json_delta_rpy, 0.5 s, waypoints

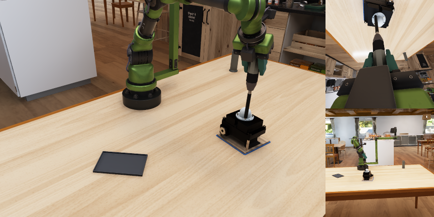R 475 68 269, -11 52 -85, -97 -23 -1, 35. Camera 875 -647 553, -66 58 -48, 66 75 0

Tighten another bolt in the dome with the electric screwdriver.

{"arm": {"position": {"x": 0.7, "y": -0.8, "z": -7.2}, "rotation": {"roll": 0.1, "pitch": 0.0, "yaw": 0.0}, "grip": 0.00}}
